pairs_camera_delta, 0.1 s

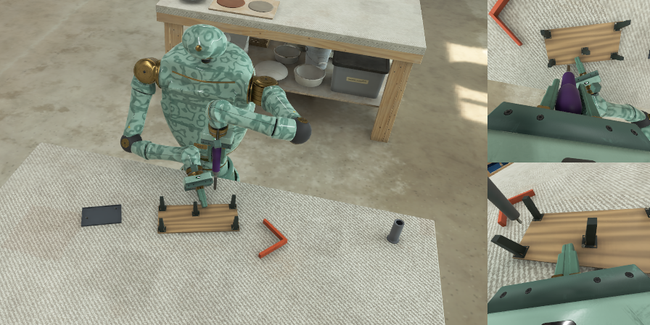R -157 166 1982, 29 93 -24, -92 20 -33, 0. L -100 -14 1837, -8 77 64, -97 -20 12, 35. Base. Camera 1441, 7 -76 -65

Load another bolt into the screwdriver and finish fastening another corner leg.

R: position x=-1 y=+5 z=+3 rotation rx=+0.0 ry=+0.0 rz=-0.1 grip=+1 | L: position x=+33 y=+5 z=+24 rotation rx=-0.1 ry=+6.1 rz=+4.7 grip=-10 | base forward=+0 left=+0 turn_left=+0.0
